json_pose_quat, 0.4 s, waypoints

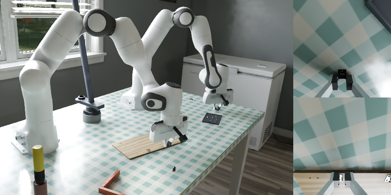R 489 7 25, -2 1 -100, -30 -96 0, 10. L 453 663 14, 0 0 -100, -62 -79 0, 15. Camera 1085 -1031 635, -55 78 -31, 81 59 5
{"right": {"position": [0.489, 0.007, 0.025], "rotation": [0.003, -0.989, 0.150, 0.010], "gripper": 0.010}, "left": {"position": [0.453, 0.663, 0.014], "rotation": [0.001, -0.946, 0.325, 0.002], "gripper": 0.015}}

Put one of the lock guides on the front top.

{"right": {"position": [0.490, 0.001, 0.043], "rotation": [0.003, -0.988, 0.155, 0.010]}, "left": {"position": [0.455, 0.650, 0.032], "rotation": [0.001, -0.940, 0.342, 0.002], "gripper": 0.010}}
